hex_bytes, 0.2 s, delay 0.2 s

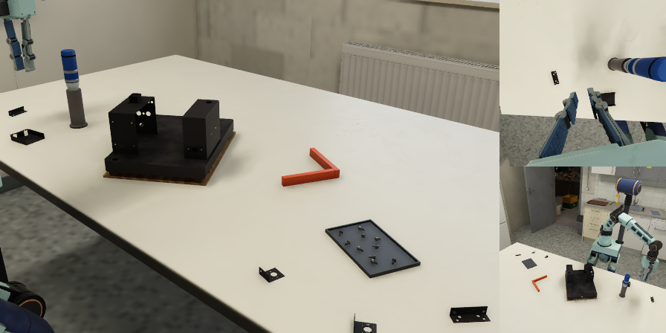R -604 345 1406, 0 100 -1, 91 -1 -41, 26. Base. Camera 514, 0 42 91, 100 0 0

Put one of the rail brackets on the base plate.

887664969803815867DE8800800800
